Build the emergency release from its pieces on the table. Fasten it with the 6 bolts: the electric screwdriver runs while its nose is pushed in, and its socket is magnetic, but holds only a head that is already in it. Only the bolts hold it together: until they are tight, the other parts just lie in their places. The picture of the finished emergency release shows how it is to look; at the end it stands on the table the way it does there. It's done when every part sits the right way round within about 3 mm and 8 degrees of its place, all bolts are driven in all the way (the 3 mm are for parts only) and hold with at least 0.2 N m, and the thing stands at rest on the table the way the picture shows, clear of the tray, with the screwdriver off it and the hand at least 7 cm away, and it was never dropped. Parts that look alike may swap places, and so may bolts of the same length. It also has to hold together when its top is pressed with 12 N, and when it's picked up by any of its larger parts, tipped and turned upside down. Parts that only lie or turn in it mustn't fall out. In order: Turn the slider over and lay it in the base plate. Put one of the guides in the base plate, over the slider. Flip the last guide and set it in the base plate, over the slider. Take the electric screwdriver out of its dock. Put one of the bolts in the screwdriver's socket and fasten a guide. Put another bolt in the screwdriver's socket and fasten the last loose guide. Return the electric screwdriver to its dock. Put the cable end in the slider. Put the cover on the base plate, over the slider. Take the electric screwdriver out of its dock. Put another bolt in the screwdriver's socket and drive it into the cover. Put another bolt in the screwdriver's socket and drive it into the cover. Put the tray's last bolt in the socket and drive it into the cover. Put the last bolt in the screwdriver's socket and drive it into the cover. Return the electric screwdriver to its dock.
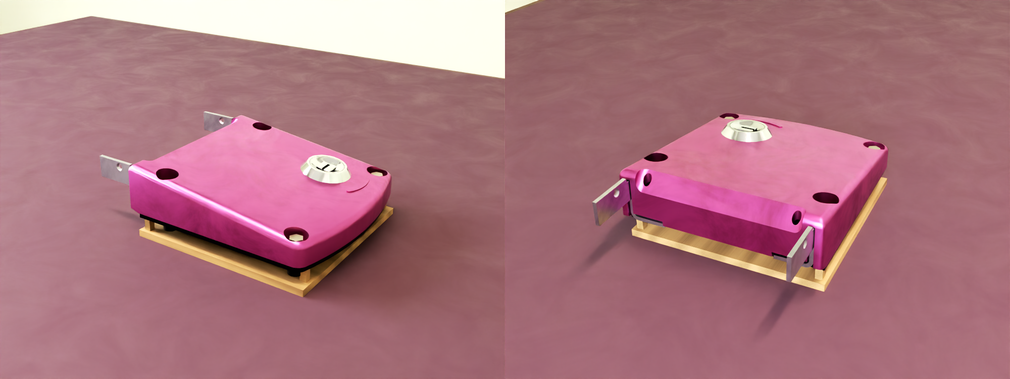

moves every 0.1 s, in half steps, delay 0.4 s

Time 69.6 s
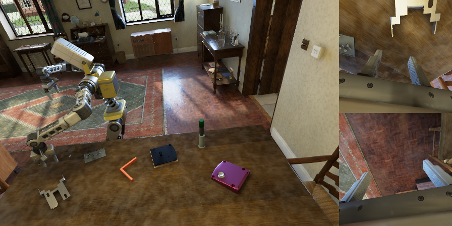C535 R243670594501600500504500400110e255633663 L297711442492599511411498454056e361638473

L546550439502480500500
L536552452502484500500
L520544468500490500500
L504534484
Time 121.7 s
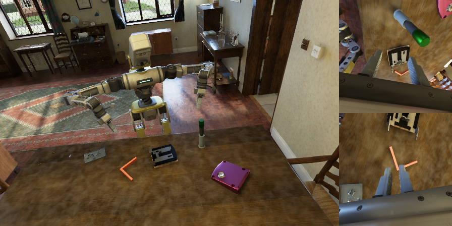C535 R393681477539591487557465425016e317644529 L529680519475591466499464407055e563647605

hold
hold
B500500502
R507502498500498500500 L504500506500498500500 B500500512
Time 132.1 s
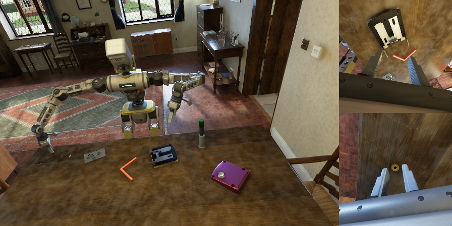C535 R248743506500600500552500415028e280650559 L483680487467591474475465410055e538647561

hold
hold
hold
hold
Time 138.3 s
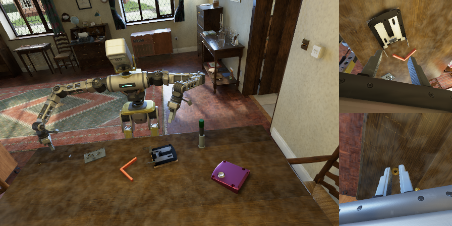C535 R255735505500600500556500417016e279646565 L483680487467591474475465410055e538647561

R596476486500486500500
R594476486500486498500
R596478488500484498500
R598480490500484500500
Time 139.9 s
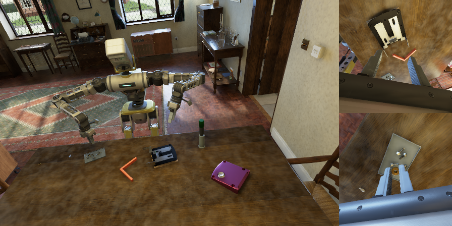C535 R342720496500600501587500451016e286656540 L483680487467591474475465410055e538647561

R600506488498486500500
R600508490498486500500
R599510492500484500500
R599510492500484500500
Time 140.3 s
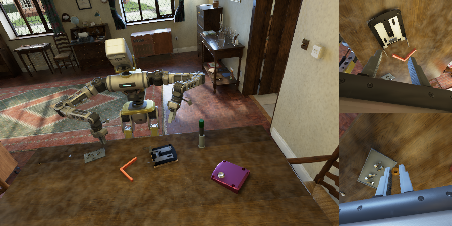C535 R363720493500600501592500462016e298662523 L483680487467591474475465410055e538647561

R600510488500484498500
R602512484498484498500
R600510484498484498500
R598506488500484500500
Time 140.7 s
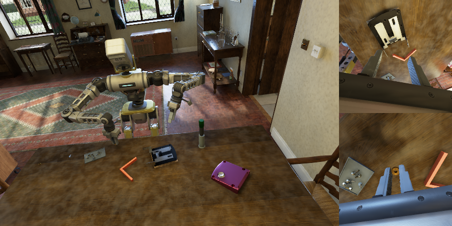C535 R388722491499600501596501474016e321668507 L483680487467591474475465410055e538647561

R596508490500484500500
R598512490498484498500
R598514490498484498500
R600516490498484500500
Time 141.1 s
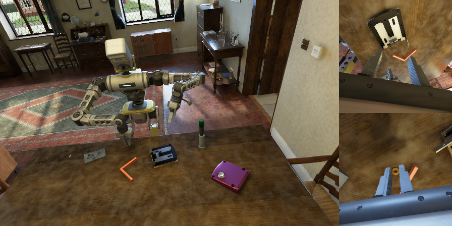C535 R407724488500600501599500484016e336670502 L483680487467591474475465410055e538647561

R600516490500486500500
R595518492500486498500
R571530491498488498500
R543542492
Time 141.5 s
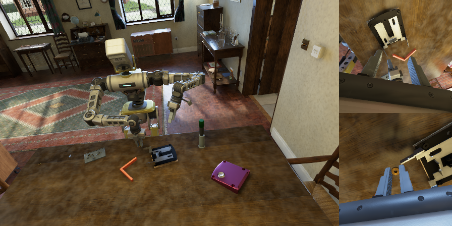C535 R430727485500600501600500497016e363669500 L483680487467591474475465410055e538647561

R517542496
R504534500500498500500
R500520500
hold
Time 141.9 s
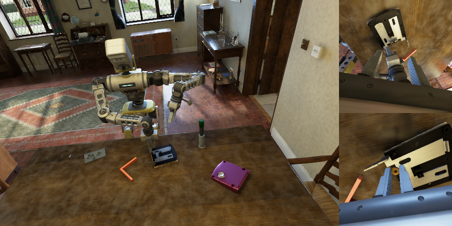C535 R448733484500600501600500506016e381670505 L483680487467591474475465410055e538647561

hold
hold
hold
hold
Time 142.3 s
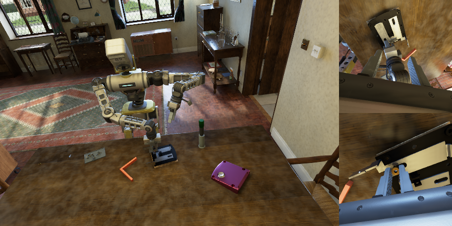C535 R449739483500600500600500507016e382671507 L483680487467591474475465410055e538647561

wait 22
R500500500498500500500
R500502498492500497500
R500504498486500495500
R500506498484500494500
R502506500488500497500
R500506500
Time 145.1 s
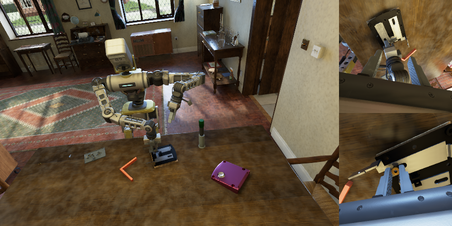C535 R449739483500600499600500507016e382671507 L483680487467591474475465410055e538647561

R500504500
R500502502
R500502502
R500502502502500500500
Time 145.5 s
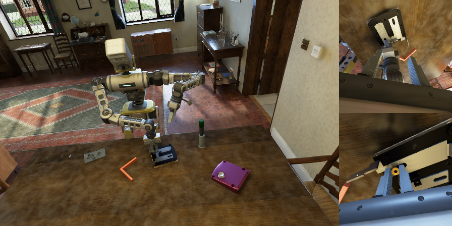C535 R449740483503599490600497507016e379672506 L483680487467591474475465410055e538647561

R500502502506500501500
R500502502510500503500
R500502500514500503500
R500502500514500503500
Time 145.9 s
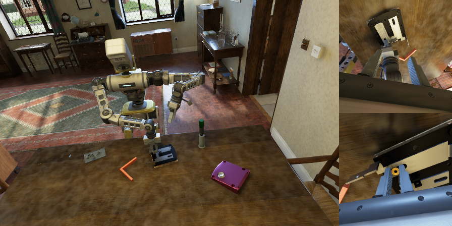C535 R449740483503599490600497507016e379673506 L483680487467591474475465410055e538647561

R500502498510500503500
R500502498
hold
hold
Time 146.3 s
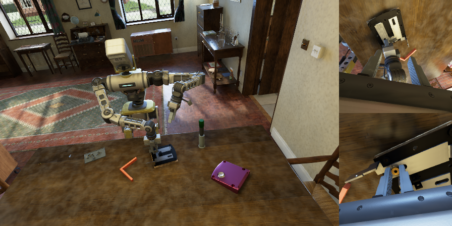C535 R449741483501600499600499507016e382672507 L483680487467591474475465410055e538647561

hold
hold
hold
hold
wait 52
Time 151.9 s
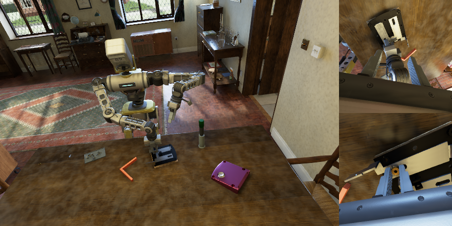C535 R449741483501600501600499507016e383672507 L483680487467591474475465410055e538647561

hold
R500502500500500500515
R500502500500500500506
hold
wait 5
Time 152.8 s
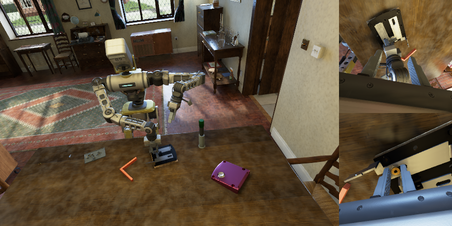C535 R449741483501600501600499507022e383672507 L483680487467591474475465410055e538647561

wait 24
E493499
E471495
E440489
E406482
E379477
E363474
E361474
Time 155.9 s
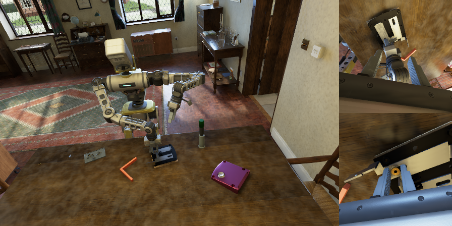C535 R449741483501600501600499507022e383672508 L483680487467591474475465410055e538647561

E372476
E396481
E431487
hold
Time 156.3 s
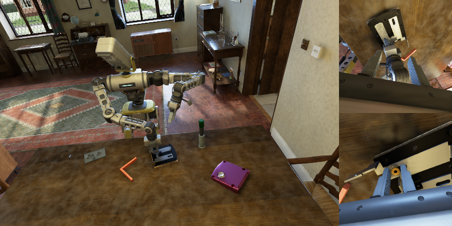C535 R449741483501600501600499507022e383672508 L483680487467591474475465410055e538647561

hold
hold
hold
hold
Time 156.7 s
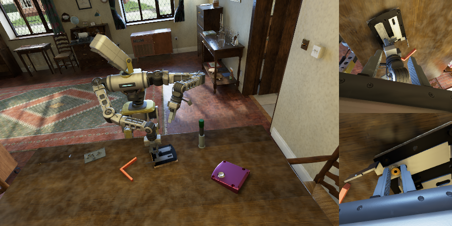C535 R449741483501600501600499507022e383672508 L483680487467591474475465410055e538647561

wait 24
R500496500
R500482500
R496466499
R486448502501504498500
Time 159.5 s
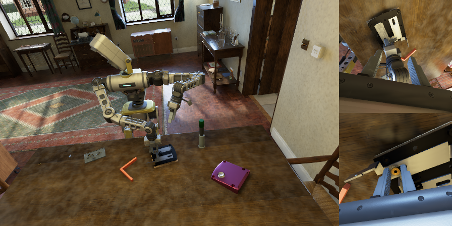C535 R449741483501600501600499507022e383672508 L483680487467591474475465410055e538647561

R474438501500508497500
R450442500499516494500e426492472
R428452499502524491500
R413460499503528490500
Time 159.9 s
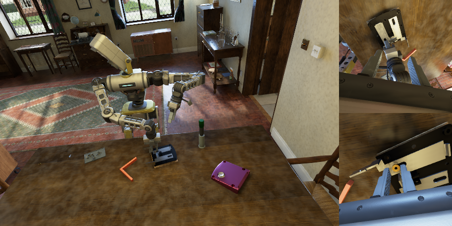C535 R448734484501600501600499506022e379670505 L483680487467591474475465410055e538647561

R409460501501530488500
R408462499500530490500
R410464497502530491500
R411466495502530491500
